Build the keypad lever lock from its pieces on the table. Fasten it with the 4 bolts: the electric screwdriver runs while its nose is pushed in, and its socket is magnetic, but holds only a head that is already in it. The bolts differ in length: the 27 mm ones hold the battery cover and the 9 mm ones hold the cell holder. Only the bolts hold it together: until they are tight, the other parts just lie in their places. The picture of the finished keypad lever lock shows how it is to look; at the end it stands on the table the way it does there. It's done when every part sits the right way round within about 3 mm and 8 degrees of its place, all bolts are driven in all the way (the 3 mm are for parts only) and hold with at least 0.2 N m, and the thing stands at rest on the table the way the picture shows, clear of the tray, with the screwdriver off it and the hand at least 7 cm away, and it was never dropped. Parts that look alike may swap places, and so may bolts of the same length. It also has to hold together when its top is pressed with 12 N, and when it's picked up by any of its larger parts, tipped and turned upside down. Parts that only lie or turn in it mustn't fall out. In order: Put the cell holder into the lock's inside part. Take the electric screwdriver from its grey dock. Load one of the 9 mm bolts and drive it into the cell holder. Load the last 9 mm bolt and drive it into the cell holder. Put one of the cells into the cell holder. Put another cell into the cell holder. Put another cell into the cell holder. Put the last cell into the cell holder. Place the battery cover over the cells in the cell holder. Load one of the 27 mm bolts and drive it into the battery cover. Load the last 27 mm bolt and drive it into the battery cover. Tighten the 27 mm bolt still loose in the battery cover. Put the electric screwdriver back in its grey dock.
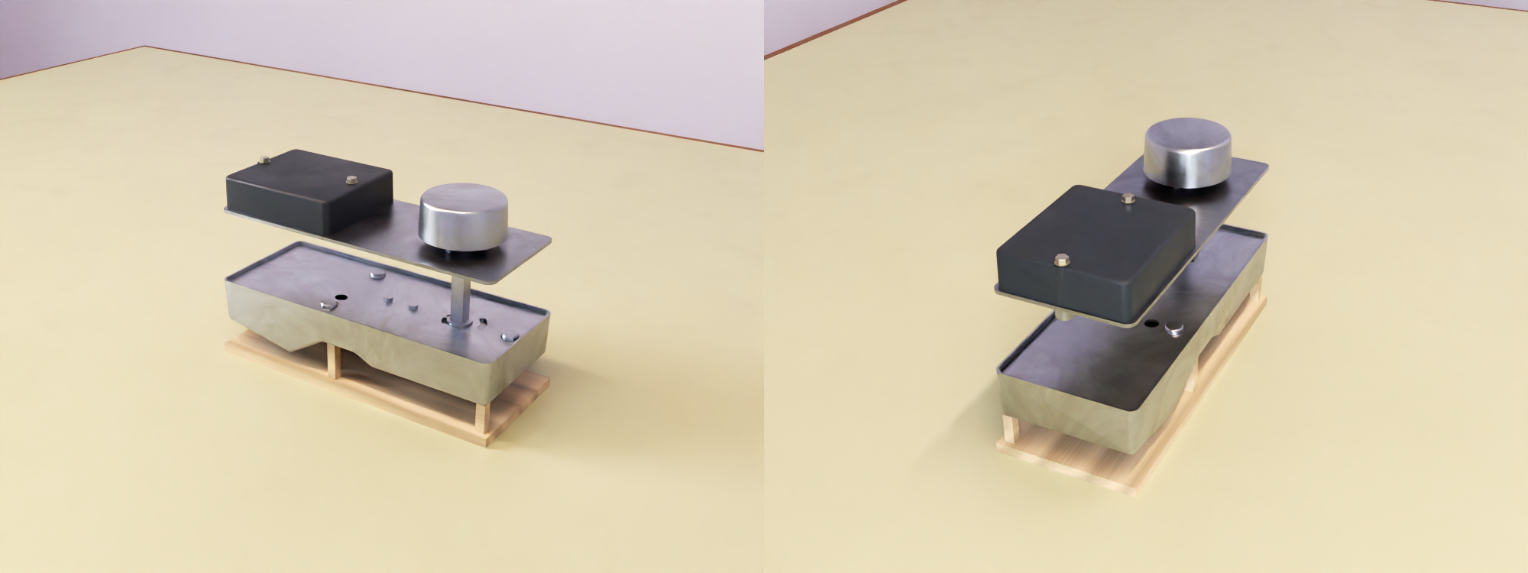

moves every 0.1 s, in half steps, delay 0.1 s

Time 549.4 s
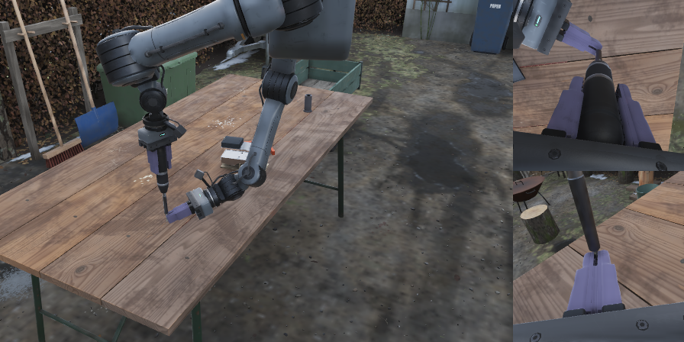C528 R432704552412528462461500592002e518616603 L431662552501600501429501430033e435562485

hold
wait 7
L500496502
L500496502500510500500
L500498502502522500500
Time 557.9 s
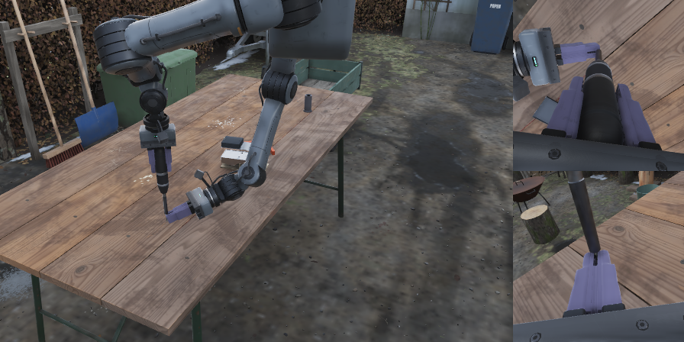C528 R432704552412527462460500592002e517616602 L431662552500600501401500483033e433557486

R500500500
L500492500
L500486502
L498482500
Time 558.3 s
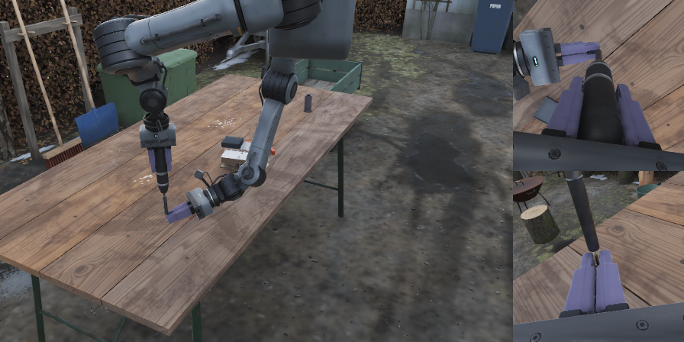C528 R431704552412527462460500592006e517616602 L432661552500600501401500483033e433557486

L498480498
L500486498
hold
L500498502
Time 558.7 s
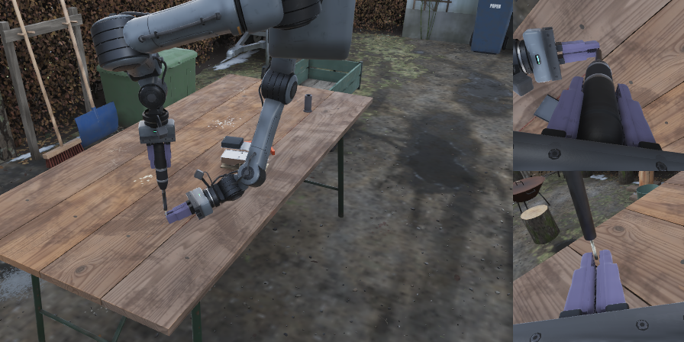C528 R431704552412527462460500592006e517616602 L431659551500600501401500483033e432555486

hold
hold
hold
hold
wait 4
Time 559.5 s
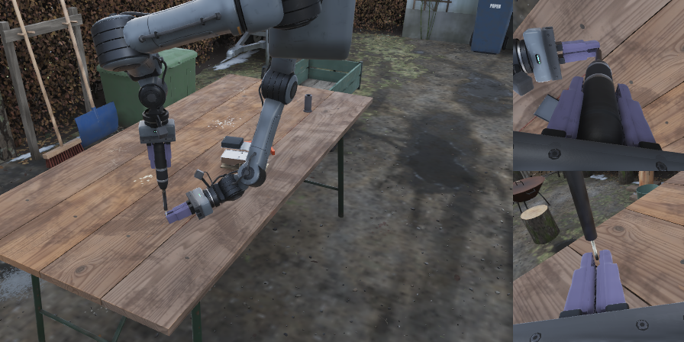C528 R431704552412527462460500592006e517616602 L431659552500600501401500483033e432555486

hold
hold
hold
hold
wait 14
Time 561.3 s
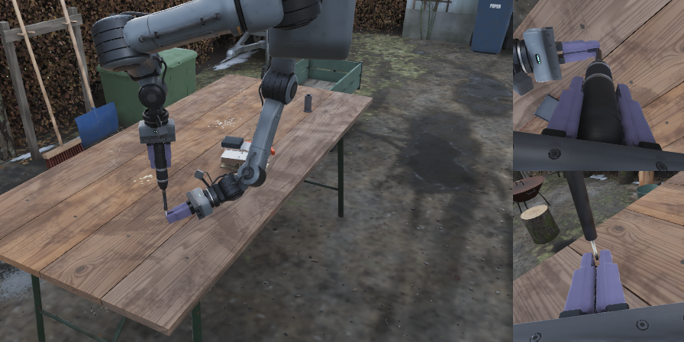C528 R431704552412527462460500592006e517616602 L431659552500600501401500483033e432555486

hold
hold
hold
hold
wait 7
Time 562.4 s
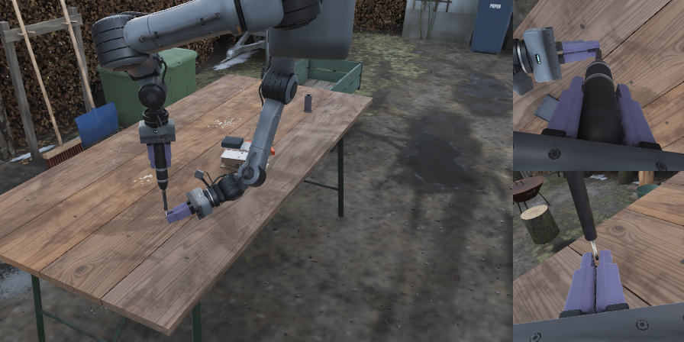C528 R431704552412527462460500592006e517616602 L431659552500600501401500483033e432555486

hold
R500500500500500500507
R512496505 L500494500
R525492514500500498514 L498488498
R529492540491508491500 L494488497502494500500
R523492562479520484500e548498568 L487490489504488502500
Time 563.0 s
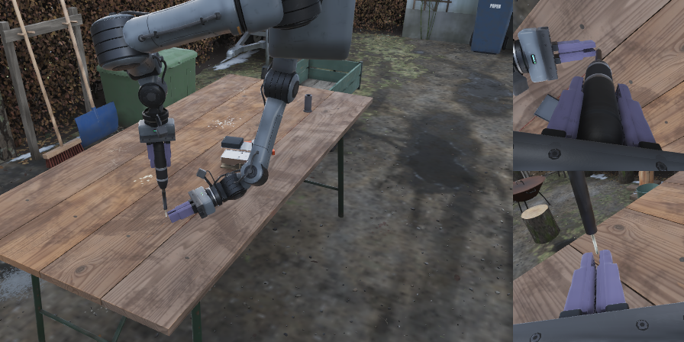C528 R434704553412528462460501592010e520616606 L431658551500600501401500483033e432555485

R513496581468528475500 L476494474510478503500
R502500592459534469500 L463498461514468505500
R492502597457538468500 L449500446517454507500e508500407
R492506595457538466500 L442500433519444508500
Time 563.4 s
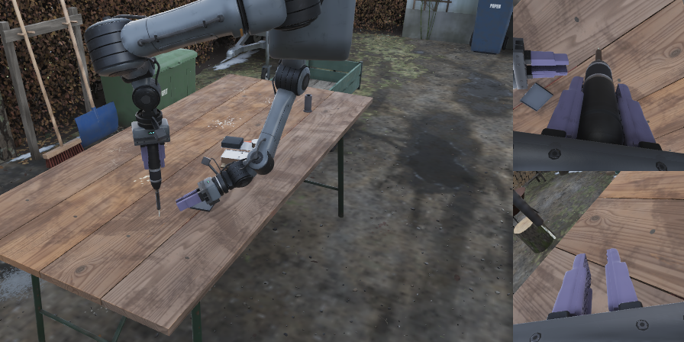C528 R437703570411537472482527594020e529615621 L426657546497600508405500467033e432555475

R494506595457538466500 L447502418512440505500
R494504595459538467500 L456506411502436500500
R494500591459538467500 L468508410496436494500e516500450
R495498585459540465500 L478508408491438489500
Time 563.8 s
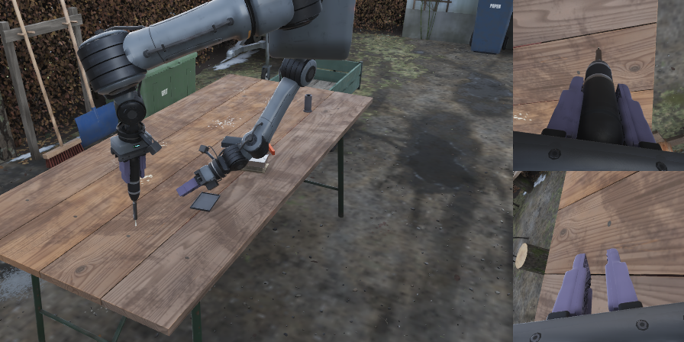C528 R436704590417552483519556580020e535611633 L415658529488599513429501429033e436557455

R496498573461542467500 L489508417491446485500
R499500562463544467500 L500510434490458483500
R501500554465546467500 L504508451493470487500
R498496548467548469500 L500502472495482492500
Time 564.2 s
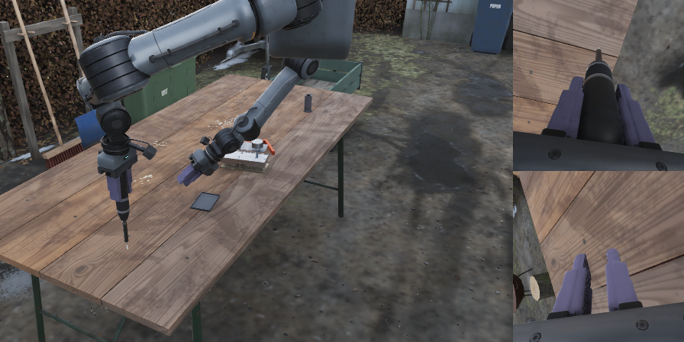C528 R435704607428569490556566549020e538607640 L413660511496600502464501407033e439557449

R499496536471550468500 L501500486498492496500
R500494526473552468500e502510480 L502498496500498498500
R500492520473552468500
R500492518473552468500
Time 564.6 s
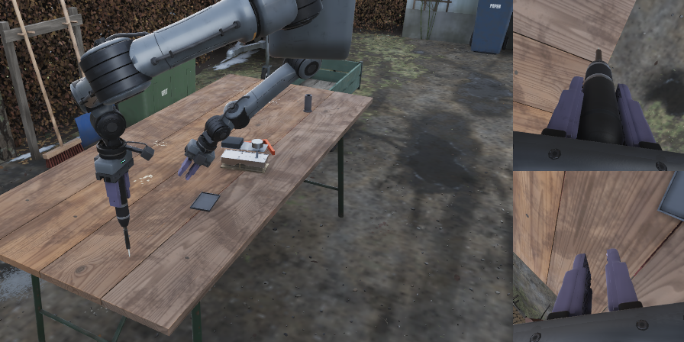C528 R435703616444583497582556507020e539607639 L413661508500600500472500404033e439558448

R500490518475552468500
R501490516475552466500 L498498500
R501490516475552468500
R499490514475550468500e458524435
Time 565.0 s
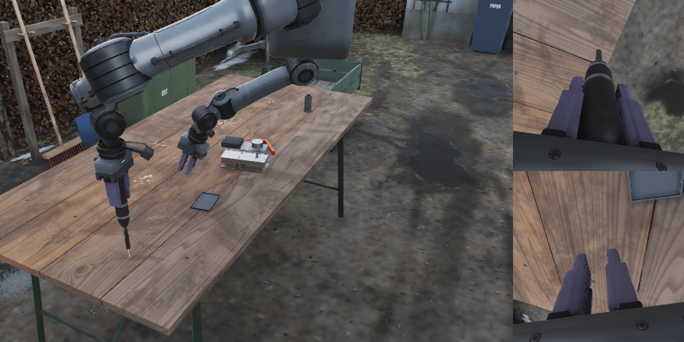C528 R436701620465594498588532464020e536611632 L413661508500600500472500404033e439558448

R501492510478544472500
R501492506482536475500
R501494506487526483500
R498496504491516491500
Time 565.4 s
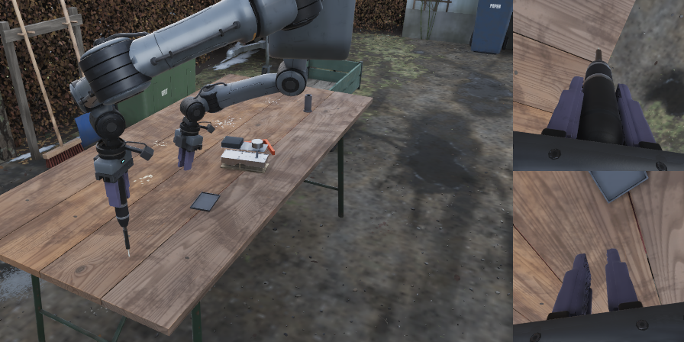C528 R436698622484598491574506433020e527615619 L413661508500600500472500404033e439558448

R500498502496508494500
hold
R500500500
hold
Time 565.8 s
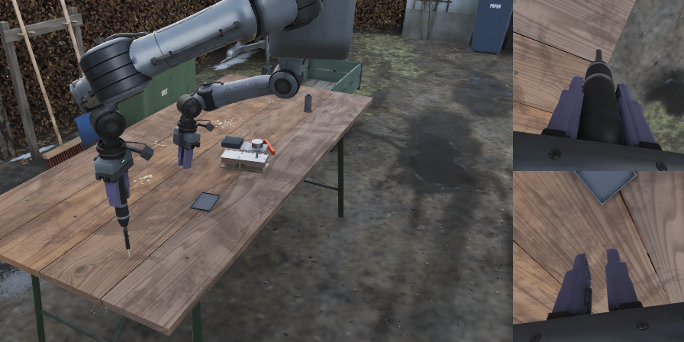C528 R436698623488598488569499427020e523615616 L413661508500600500472500404033e439558448

hold
hold
B500496495
B501489486
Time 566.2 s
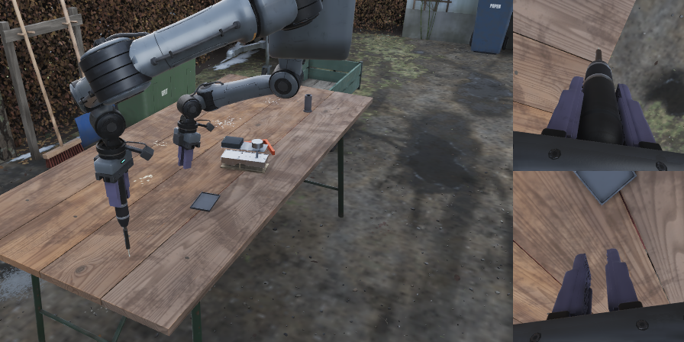C528 R436698623488598488569499427020e523615616 L413661508500600500471500404033e439558448

B502481475
B503474466
B503467457
B503460449
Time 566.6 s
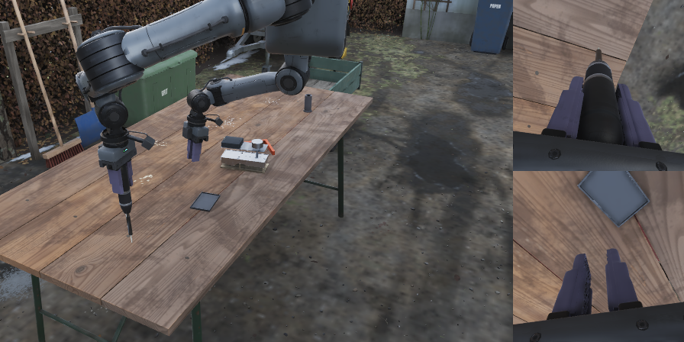C528 R444698640487598489562500422020e529615624 L411661527500600500464500407033e434558462

B503455442
B503450435
B502446429
B502442425
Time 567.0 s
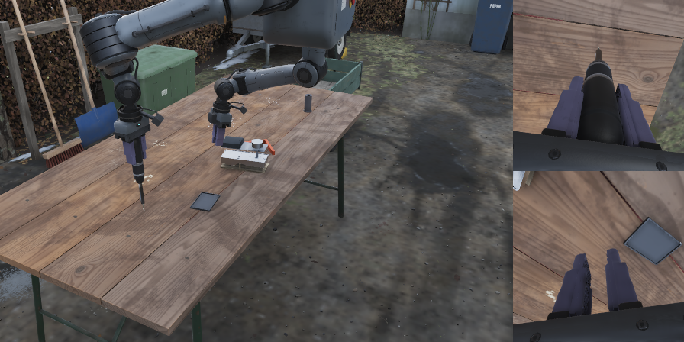C528 R465698675485598491547499412020e545615642 L412661570500600500447500415033e423558499

B503440423
B503439421
B502439421
B502440421
